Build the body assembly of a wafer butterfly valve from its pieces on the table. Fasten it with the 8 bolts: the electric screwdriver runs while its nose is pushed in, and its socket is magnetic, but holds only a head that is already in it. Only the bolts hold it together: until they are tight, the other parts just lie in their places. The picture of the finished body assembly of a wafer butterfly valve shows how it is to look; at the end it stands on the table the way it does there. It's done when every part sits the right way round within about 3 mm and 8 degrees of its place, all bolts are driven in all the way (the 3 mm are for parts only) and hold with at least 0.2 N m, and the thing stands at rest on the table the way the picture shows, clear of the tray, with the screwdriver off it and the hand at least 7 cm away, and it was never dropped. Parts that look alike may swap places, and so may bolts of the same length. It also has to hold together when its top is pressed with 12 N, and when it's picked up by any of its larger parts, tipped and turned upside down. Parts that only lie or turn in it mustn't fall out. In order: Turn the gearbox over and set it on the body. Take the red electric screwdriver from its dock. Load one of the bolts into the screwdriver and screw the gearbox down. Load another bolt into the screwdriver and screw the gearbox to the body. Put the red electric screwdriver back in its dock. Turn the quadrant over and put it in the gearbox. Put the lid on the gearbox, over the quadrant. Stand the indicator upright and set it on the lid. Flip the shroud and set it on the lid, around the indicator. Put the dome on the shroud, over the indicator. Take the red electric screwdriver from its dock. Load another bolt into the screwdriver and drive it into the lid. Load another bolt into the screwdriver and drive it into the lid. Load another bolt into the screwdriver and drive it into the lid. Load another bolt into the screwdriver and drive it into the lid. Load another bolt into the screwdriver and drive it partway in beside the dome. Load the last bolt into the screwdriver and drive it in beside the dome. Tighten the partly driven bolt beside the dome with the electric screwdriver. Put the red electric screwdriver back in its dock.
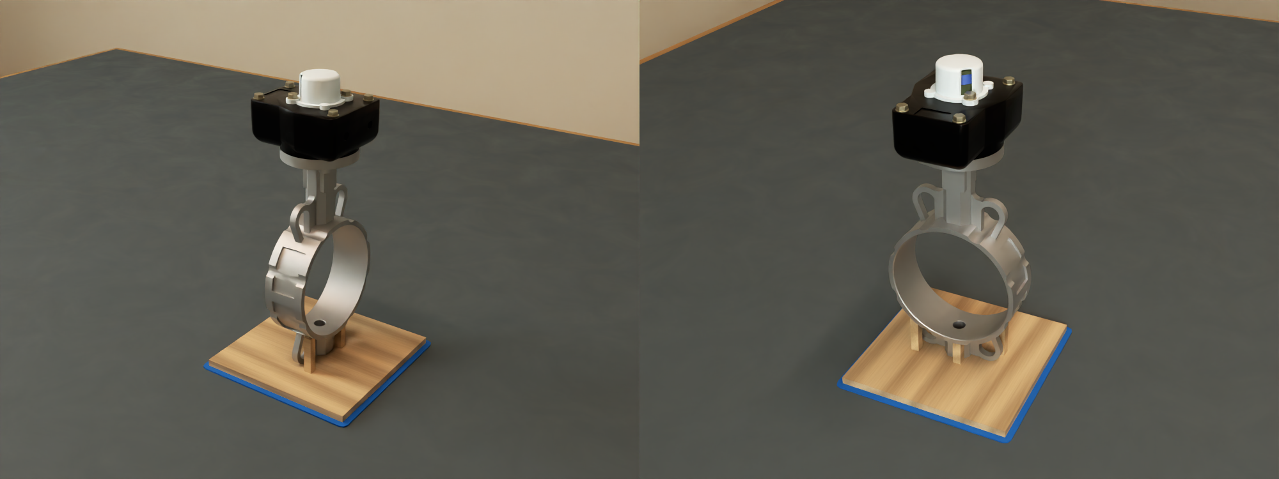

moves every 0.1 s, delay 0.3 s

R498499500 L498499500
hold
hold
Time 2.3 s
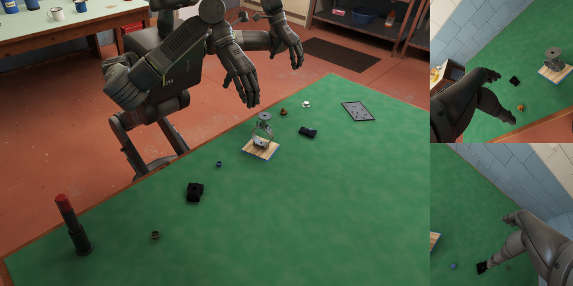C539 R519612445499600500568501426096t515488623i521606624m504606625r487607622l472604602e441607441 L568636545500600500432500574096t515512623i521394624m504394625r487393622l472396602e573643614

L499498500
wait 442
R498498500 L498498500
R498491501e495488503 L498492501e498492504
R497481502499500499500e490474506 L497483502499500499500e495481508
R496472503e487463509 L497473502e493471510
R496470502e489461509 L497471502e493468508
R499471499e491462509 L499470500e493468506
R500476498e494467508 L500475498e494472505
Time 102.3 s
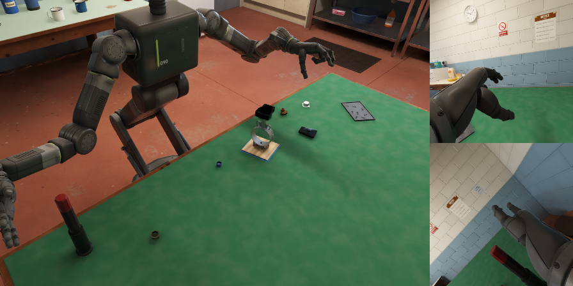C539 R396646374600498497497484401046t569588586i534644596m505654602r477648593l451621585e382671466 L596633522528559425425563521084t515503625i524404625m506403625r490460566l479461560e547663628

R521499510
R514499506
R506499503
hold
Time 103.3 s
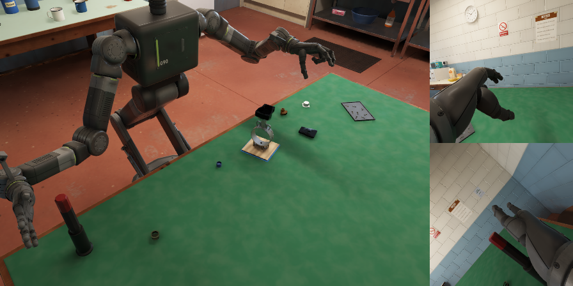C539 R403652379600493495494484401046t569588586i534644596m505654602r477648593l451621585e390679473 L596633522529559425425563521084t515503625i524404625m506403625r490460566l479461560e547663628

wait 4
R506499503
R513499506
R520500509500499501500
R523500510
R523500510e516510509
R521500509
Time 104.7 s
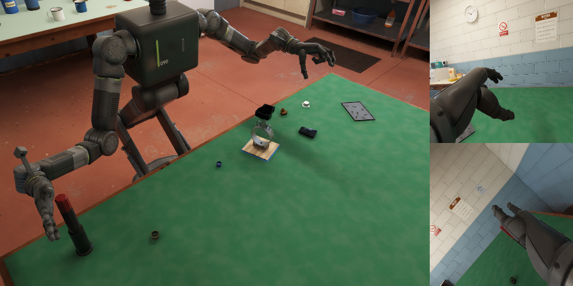C539 R415652384600494496495484401046t569588586i534644596m505654602r477648593l451621585e397684478 L597633522529559425425563521084t515503625i524404625m506403625r490460566l479461560e547663628

hold
hold
hold
R501499500i500502498
Rt499501499i498493507m500499501r500499502
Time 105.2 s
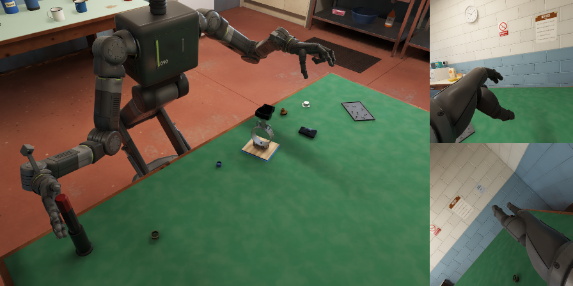C539 R418652385600494496495485401046t569588586i534644596m505654602r477648593l451621585e399685480 L596633522529559425425563521084t515503625i524404625m506403625r490460566l479461560e547663628

Rt498504497i493469517m500479514r502488512l500501499
Rt496506496i490447513m499451517r506463521l507483512
Rt496506496i492451502m499439506r509441514l514461513
Ri496470494m500456496r507448499l515453504
Rr504468492
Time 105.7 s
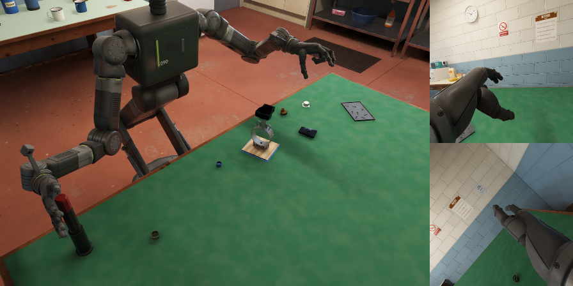C539 R418652385600494496495485401028t568590585i530624610m505642613r478641601l451621585e399685480 L597633522529559425425563521084t515503625i524404625m506403625r490460566l479461560e547663628

Rt499501499i499494497m500492496l503486495
Rl501494497
Rt500501499i500496498m500496497r500497499l501495497
Ri500486492m500485492r500486492l502487492
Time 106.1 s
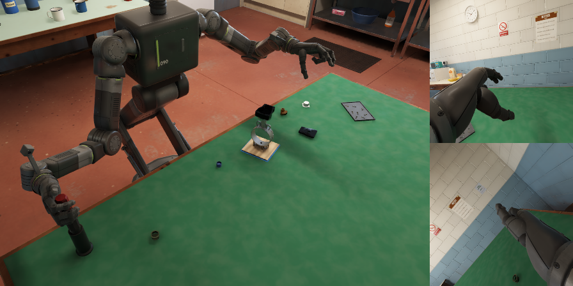C539 R418652385600494496495485401000t564595581i524584607m505588614r487583607l467574594e399685480 L597633522529559425425563521084t515503625i524404625m506403625r490460566l479461560e547663628

Rm500486492l500499499
Ri499488492m500487491r501487492
R501499499i499490491m500489490r501489490
R502499497i500491491m500490490r501491490
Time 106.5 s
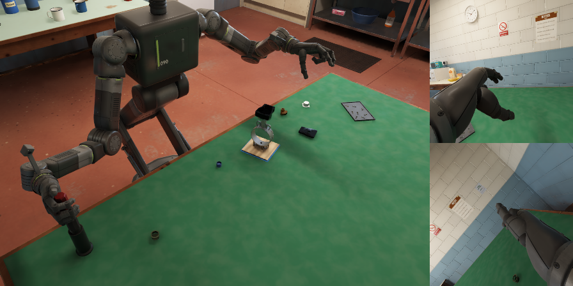C539 R418652385600494496495485401000t564596580i523577603m505580609r487575604l469566589e399685480 L597633522529559425425563521084t515503625i524404625m506403625r490460566l479461560e547663628

R503499497501500501500i500492490m500491489r500492489
R503499497i500494490m500493489r500494489
R503498498501500500500i500494490m500493489r500494489
R502498498i500501502m500493488r500500501
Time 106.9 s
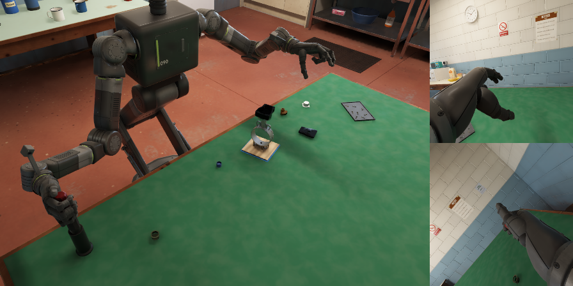C539 R418652385600494496495485401000t564596580i522561591m505563596r488558591l468568590e399685479 L596633522529559425425563521084t515503625i524404625m506403625r490460566l479461560e547663628

R502498498m500493488
Ri500500499m500498497r500500499l501496497
R501499499i500499499r500500499
R501499499501500500500m500500499l501496497
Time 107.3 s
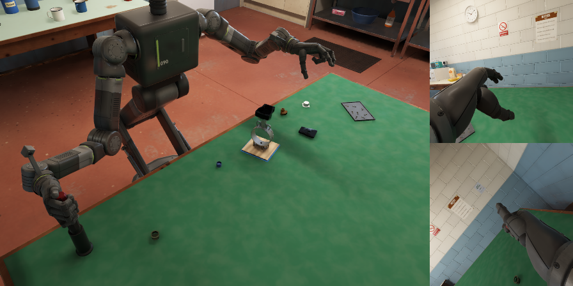C539 R420652384600494496495487401000t564596580i522555584m505553581r488552583l468568590e399685478 L597633522529559425425563521084t515503625i524404625m506403625r490460566l479461560e547663628

R501499499i500499498m500500499r500499498l500497498
R501499499m500499498r500499498l500496498
R501499499r500499498l500497498
R501499499i500499498m500499497r500499498l500497498
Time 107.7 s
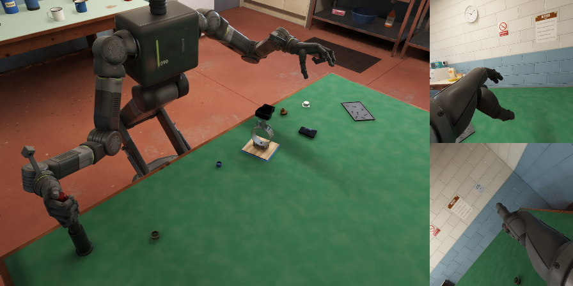C539 R420652383600494496495487401000t564596580i522555584m505551580r488552583l469564587e399684478 L597633522529559425425563521084t515503625i524404625m506403625r490460566l479461560e547663628

Ri500499498
R500499499i500499498r500499498
Ri500499498r500499498l500499499
Ri500499498
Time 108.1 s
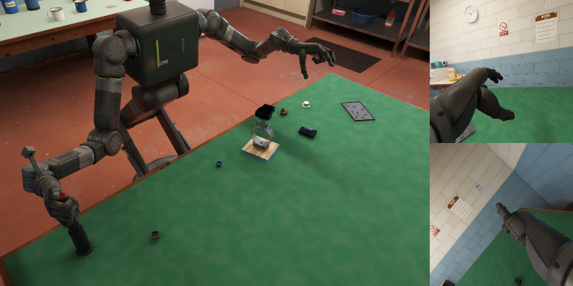C539 R421652383600494496495487401000t564596580i522554581m505551579r488551580l469560585e399684478 L597633522529559425425563521084t515503625i524404625m506403625r490460566l479461560e547663628

Ri500499498m500499497r500499498
R500496500i500499498l500499499
R500491500r500499498
R500483500500500501500i500499498
R500476500m500499497r500499498
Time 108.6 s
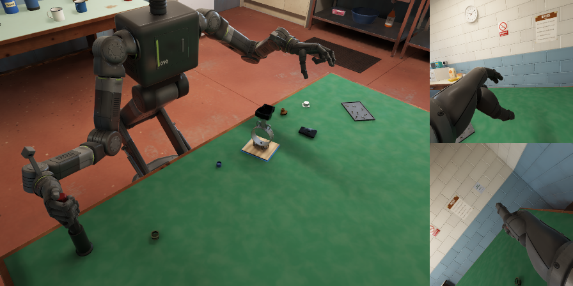C539 R421652382600493496495487401000t565596580i522553580m505550578r488550578l469558583e400684478 L597633522529559425425563521084t515503625i524404625m506403625r490460566l479461560e547663628

R501470500i500499498l501499499
R502466500r500499498
R501464500i500499498
R501466500501500500500r500499498l500499499
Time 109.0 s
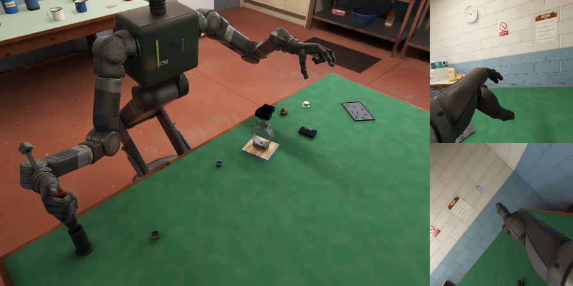C539 R421646382600494496495488401000t565596580i522553579m505549578r488549577l469558583e399683476 L596633522529560425425563521084t515503625i524404625m506403625r490460566l479461560e547663628

R501471500m500499497
R501476500i500499498
R500480499r500499498l500499499
R501484499
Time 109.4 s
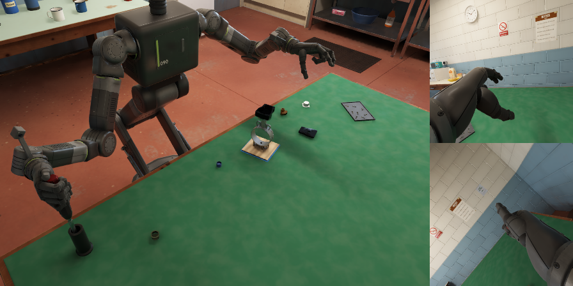C539 R421633382600494496495488401000t565596580i522552579m505548577r488548576l470557582e396680472 L596633522529559425425563521084t515503625i524404625m506403625r490460566l479461560e547663628

R501489500i500499498
Rr500499498l500499499
R500497501
Ri500499497
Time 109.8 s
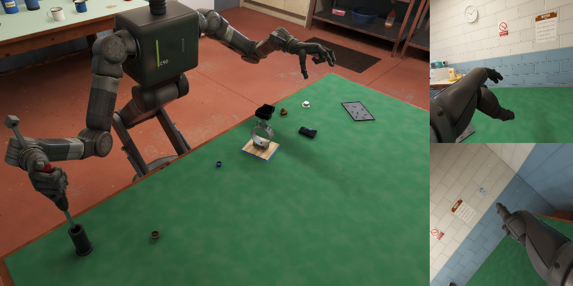C539 R421625381600493496495489401000t565596580i522551579m505548576r488547576l470555580e395677468 L596633522529559425425563521084t515503625i524404625m506403625r490460566l479461560e547663628

Rl500499499
Rr500499498
hold
Rl500499499
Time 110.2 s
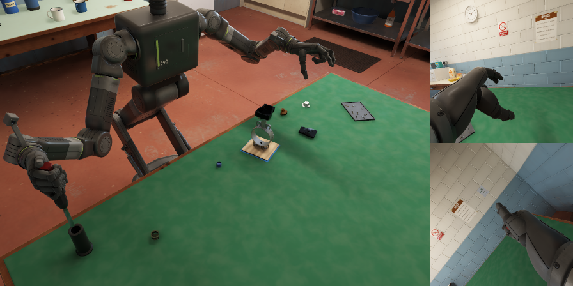C539 R421624381600493496495489401000t565595580i522551579m505547576r488546575l470555579e395677468 L596633522529560425425563521084t515503625i524404625m506403625r490460566l479461560e547663628

Rm500500497
Rr500499498
Rl500499499
Rm500500497
hold
Rr500500498l500499499
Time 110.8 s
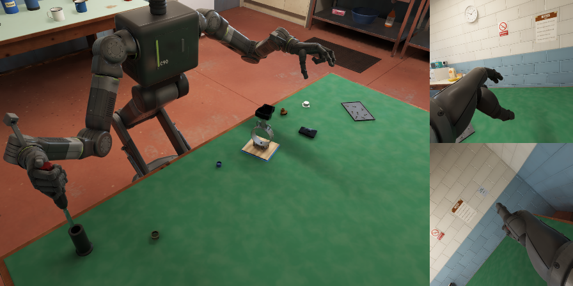C539 R421624381600493496495489401000t565595580i522550578m505547576r488546575l470553578e395677468 L596633522529560425425563521084t515503625i524404625m506403625r490460566l479461560e547663628

Rm500500497
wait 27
R501496501
R500490501
R500483500
R500479500e500492491
R500479501
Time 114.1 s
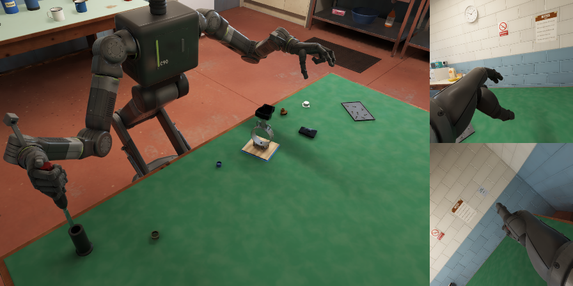C539 R421624381600493496495489401000t565595580i522550578m505547576r488545575l470552577e395677468 L596633522529560425425563521084t515503625i524404625m506403625r490460566l479461560e547663628

R500483501
R501488501
R501493501
hold
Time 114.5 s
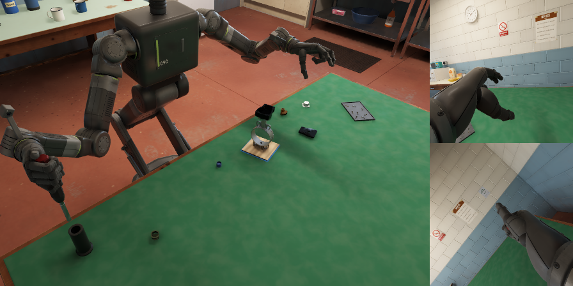C539 R421618381600493496495489401000t565595580i522550578m505547576r488545575l470552577e394674465 L596633522529559425425563521084t515503625i524404625m506403625r490460566l479461560e547663628

hold
hold
hold
B500502499
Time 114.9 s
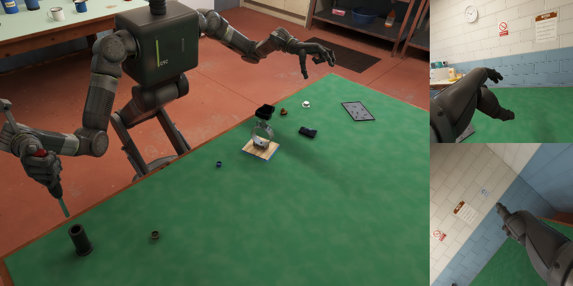C539 R421614381600493496495489401000t565595580i522550578m505547576r488545575l470552577e394673464 L596633522529560425425563521084t515503625i524404625m506403625r490460566l479461560e547663628

B498507496
B497515493
B495524489
B493533485
B492540481
B491546478
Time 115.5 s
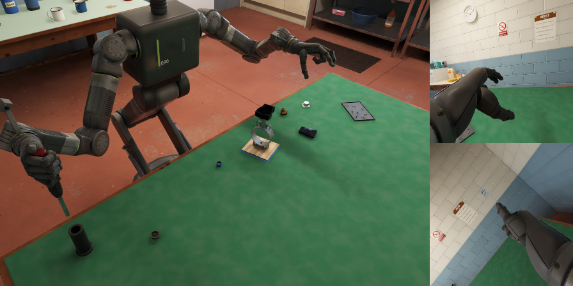C539 R421615382600493495494489401000t565595580i522550578m505547576r488545575l470552577e394673467 L597633522528560425425563522084t515503625i524404625m506403625r490460566l479461560e550663629

B490552475
B489557473
B489562471
B488565469
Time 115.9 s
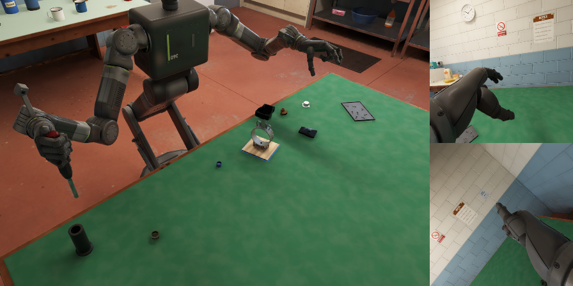C539 R422614399599493490489489401000t565595580i522550578m505547576r488545575l470552577e399673483 L606633528524560423427563526084t515503625i524404625m506403625r490460566l479461560e563663637

B487568467
B487570466
B487571467
B487569468
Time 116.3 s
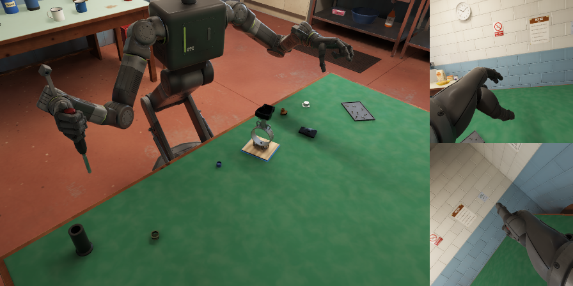C539 R424614423598493481480489403000t565595580i522550578m505547576r488545575l470552577e409673508 L618633535517560421429563532084t515503625i524404625m506403625r490460566l479461560e585663647

B488569467
B488566468
B488561471
B489556473
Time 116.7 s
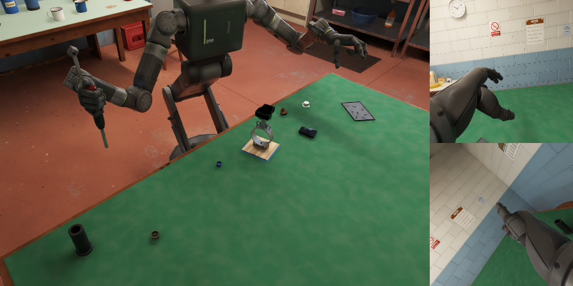C539 R429614450596493471471489405000t565595580i522550578m505547576r488545575l470552577e423673536 L634633543509559420433563539084t515503625i524404625m506403625r490460566l479461560e612663657

B490552475
R499500499 B491545478
B493538482
B494532485
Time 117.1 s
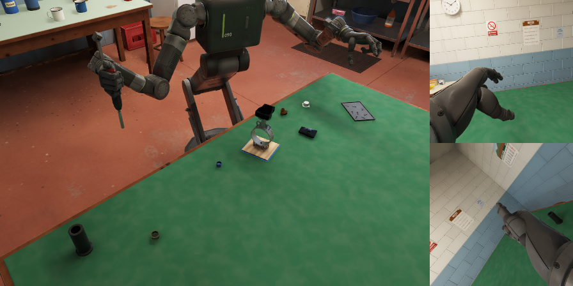C539 R436614473593493463462489408000t565595580i522550578m505547576r488545575l470552577e437673560 L648633547502559420437563545084t515503625i524404625m506403625r490460566l479461560e637663663

Rl501499499 B495524489
B497515493
B499507497
Rm500500497
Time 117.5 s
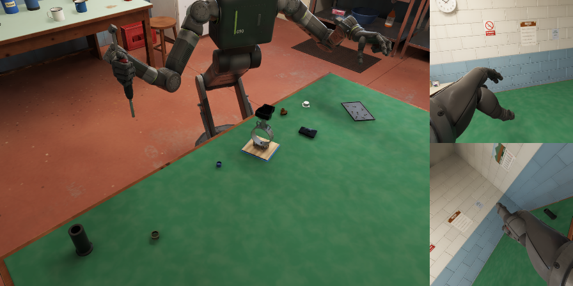C539 R441614487590493458457489410000t565595580i522550578m505547576r488545575l470552577e448673574 L657633549497559420439563548084t515503625i524404625m506403625r490460566l479461560e653663666

hold
hold
hold
hold
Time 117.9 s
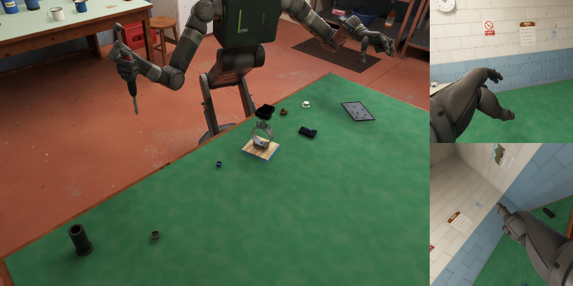C539 R443614491590493456456489411000t565595580i522550578m505547576r488545575l471551576e451673578 L660633550496559420440563550084t515503625i524404625m506403625r490460566l479461560e657663666

hold
hold
hold
hold
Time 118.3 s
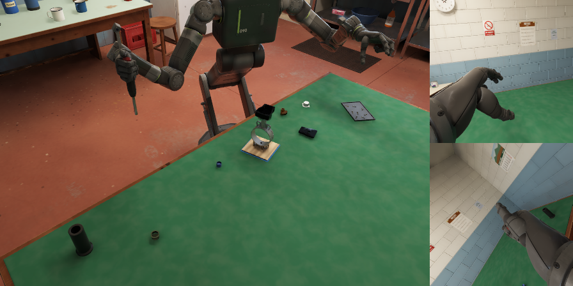C539 R443614491590493456456489411000t565595580i522550578m505547576r488545575l471551576e451673577 L660633550496560420440563549084t515503625i524404625m506403625r490460566l479461560e657663666

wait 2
Li499499500m500504500
Lt500503500i497496500m499519494
Lt500506499i494493499m499543478
Lt500508499i493493499m500544460
Lt500507499i494495499m501531460
hold
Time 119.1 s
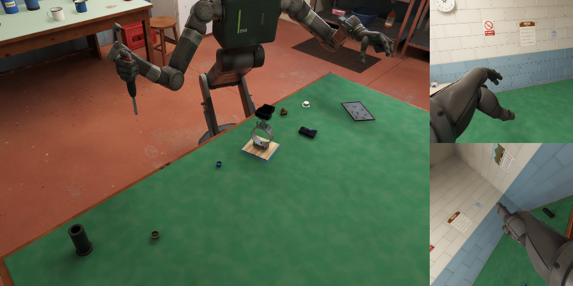C539 R443614491590493456456489411000t565595580i522550578m505547576r488545575l471551576e451673578 L660633550496560420440563550083t515504625i523402625m506410624r490460566l479461560e657663666

hold
Lm501501494
hold
Lm500500497
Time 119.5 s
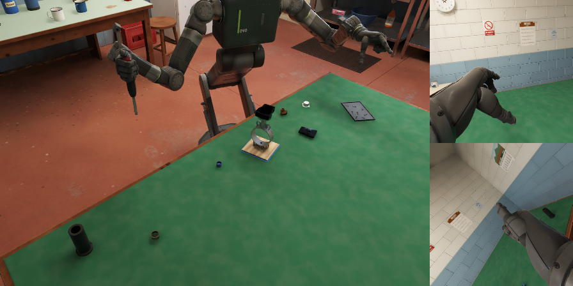C539 R443614491590493456456489411000t565595580i522550578m505547576r488545575l471551576e451673578 L660633550496560420440563549072t515512623i515395624m506456581r490460566l479461560e657663666

hold
hold
hold
hold
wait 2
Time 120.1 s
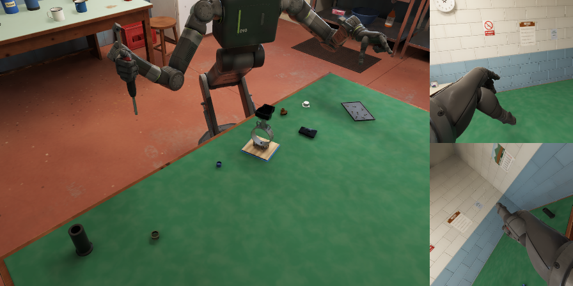C539 R443614491590493456456489411000t565595580i522550578m505547576r488545575l471551576e451673578 L660633550496560420440563550071t515512623i515396624m506456575r490460566l479461560e657663666

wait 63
R502495501 L502501501501500500500t500489501i500505501
R503488501 L504505501502500500500t500484501i500510501
R510483502500499501500 L507515500505501500500t500484499i500512501
R523481504500497501500 L509528500509502501500t500488492
R537484506500495500500 L511539501513503501500t500487484i500509491
R548487507500493500500 L512544501517503501500t500490485i500510486
R552490507500492500500 L512545500518503501500t501490490i501511483
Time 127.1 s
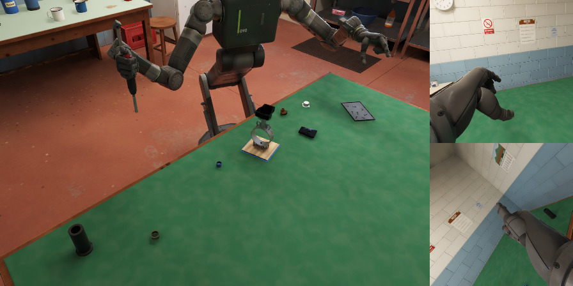C539 R444611491590493457456489411000t565595580i522550578m505547576r488545575l471551576e450671577 L661636550496562422440561552051t515498624i515407626m506456575r490460566l479461560e658662667

R552491507500491501500 L511544499519503501500t501489496i501509489
R552491508500491501500 L511545499520504501500t501490498i501510495
R551491508500491501500e517503493 L511543499520504501500t501489499i501510499
R551491507500490500500 L511543499520504501500t501493500i502512500
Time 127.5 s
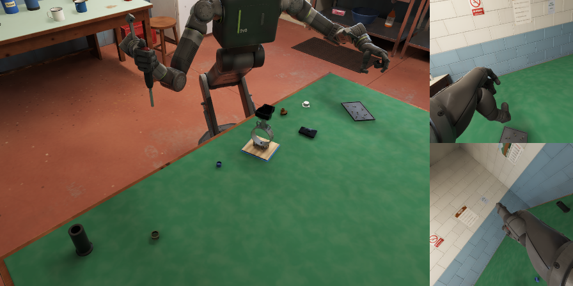C539 R459606494593493463463489408000t565595580i522550578m505546576r488545575l471551576e454673576 L665651550492575435442550564032t516485609i515419615m506456575r490460566l479461560e661656670

R551492507500490500500 L511544499519503501500i501510500
R551492507500490501500 L511543499518503501500t500498500i500505500
R550491507500490501500 L510541500515503500500t499502500i500502499
R550491507500489500500 L508537500512503500500t500497497i502508496m500500498r500500498l500499498
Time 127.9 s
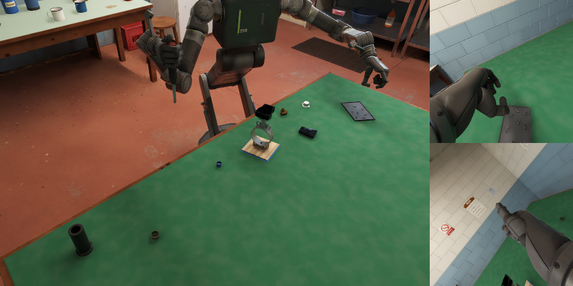C539 R483603498597493477476489404000t565595580i522550578m505546576r488545575l471551576e461674573 L670672551487591461445526579011t517471606i517433608m506456575r490460566l479461560e665651666

R549491507500489500500 L505533501510502500500t501488494i503516492m500500497r500500497l501500497
R550491508500489500500e522496488 L503527500507501500500t503481490i504520488m500500497r500500497l501500497
R549491508500489501500 L501520500t502486493i502511494m500500497r500500497l501499497
R549491508500489501500 L500513501t499505503i498490506m500500502r500500502l500500502
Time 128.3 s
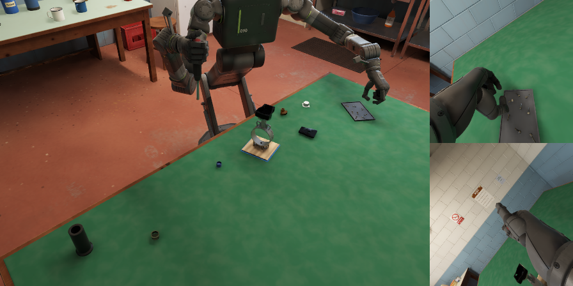C539 R504600501599493491490489401000t565595580i522550578m505546576r488545575l471551576e467674570 L674690551485597483448507585007t517470606i518439607m506457574r490460566l479461559e664654659

R548491508500490501500 Li498490505r500500502
R548492508500490500500 Lt499506504r500499503l500500503
R548492507500490500500 Lm500500502r500500502
R550492507500490500500 Ll500500501
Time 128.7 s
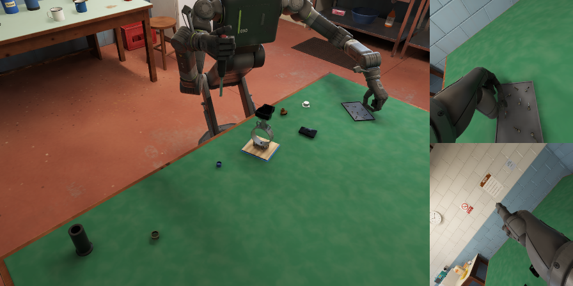C539 R522597504600493505504489401000t565595580i522550578m505546576r488545575l471551576e476672565 L675699551484598489449501586000t518461602i520449603m506457571r490460562l479460556e662656656

R550491508500490500500e517489490
R550491508500490500500e514488490
R549491508500491501500e508485488
R549492507500491501500e506484487 L499499500
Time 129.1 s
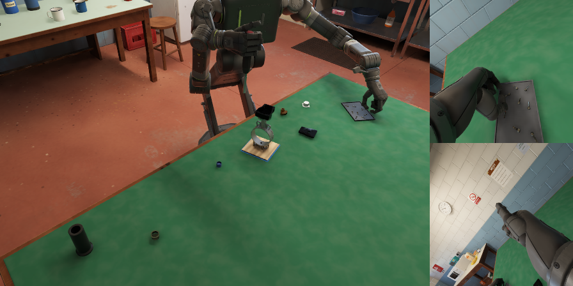C539 R542594507598493519519489402000t565595580i522550578m505546575r488545575l471551576e486669561 L675700551485598489449502586003t517466606i518439608m506457574r490460566l479461559e662657656

R549491507500492500500e506482486
R547491507500493500500e506480486
R543492507500494500500e509481488 L499498501
R537493506500495500500e508482489
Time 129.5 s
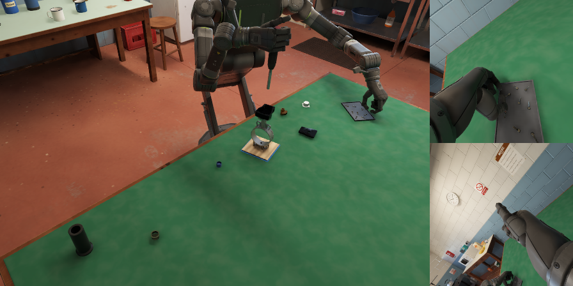C539 R566591512594493534534490406000t565595580i522550578m505546575r488545575l471551576e490663556 L675700551485598489449502586003t517466606i518439608m506457575r490460566l479461560e662657656

R531494506500496500500e506483491
R523494504499497501500e502485492
R513496502e500489494
R507498501
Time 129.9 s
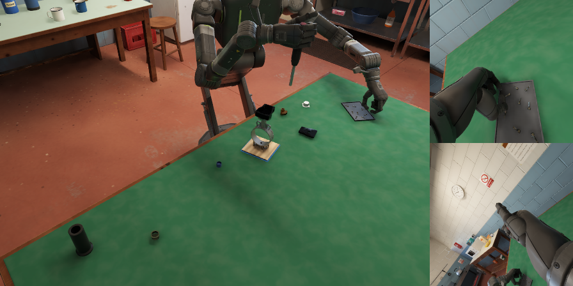C539 R584588515590492543543490410000t565595580i522550578m505546575r488545575l471551576e494656552 L675700551485598489449502586003t517466606i518439608m506457575r490460566l479461560e662657656

R504497501500500500500e501496498
R503497502
hold
hold
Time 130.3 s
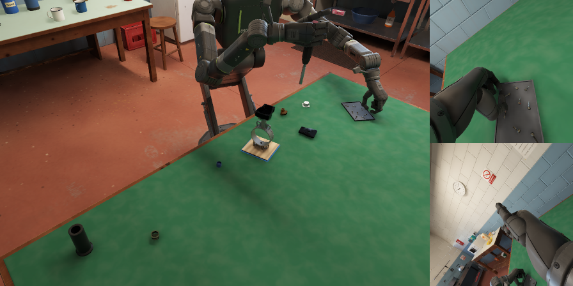C539 R592588516589493546545490411000t565595580i522550578m505546575r488545575l471551576e495651549 L675700551485598489449502586003t517466606i518439608m506457575r490460566l479461560e662657656

hold
hold
R499498501
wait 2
Rl500499499
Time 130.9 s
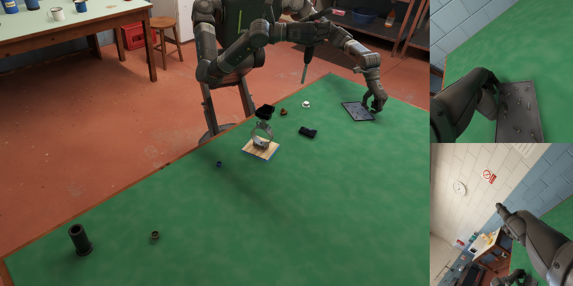C539 R593587516588492546545490411000t565595580i522550578m505546575r488545575l471551576e495651549 L675700551485598489449502586003t517466606i518439608m506457575r490460566l479461560e662657656

hold
hold
Rr500500498
hold
Rm500500497
hold
hold
hold
Rr500500498
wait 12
L498500501
L496505501
L495511501
L496512501
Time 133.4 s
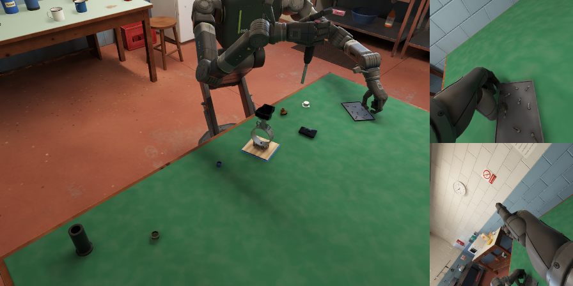C539 R593587516588492546545490411000t565595580i522550578m505546575r488545574l471550576e495651549 L675700551485598489449502586003t517466606i518439608m506457575r490460566l479461560e662657656

L497509501
L498506501
L499504501
hold
